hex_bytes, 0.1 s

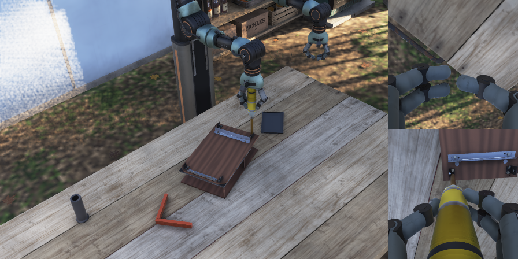R 142 1024 1394, 0 100 2, -86 -1 50, 23, tips 0 -22 145, 12 19 147, -12 18 146. L 487 1111 1845, 0 100 0, -97 0 22, 6, tips 0 12 129, 12 -11 130, -12 -11 131. Base. Camera 2012, -5 63 78, 100 8 0

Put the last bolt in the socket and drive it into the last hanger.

800800800800800800EEA800800800800800800800800800800800800800800800F38800800800800800800800800800800800800
